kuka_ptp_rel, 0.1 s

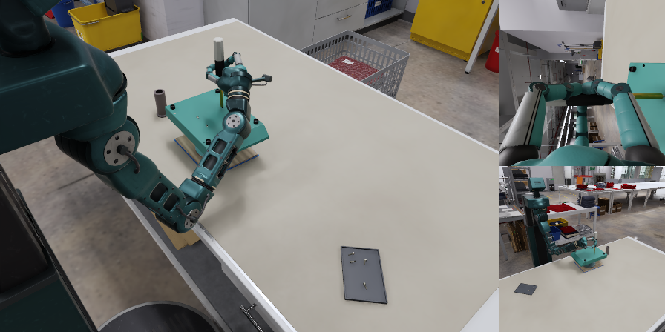R joints -16 18 105 97 -27 136, 551 316 274, 33 94 -4, -47 13 -87, 15, tips 0 -8 143, 6 4 144, -28 16 153. Torso joints 546. Base. Camera -33 -556 813, 46 59 -67, 79 -61 1

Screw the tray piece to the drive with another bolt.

PTP_REL {A1 -0.01, A2 -0.09, A3 -0.24, A4 0.59, A5 -0.03, A6 -0.68}
GRIP(0.1)
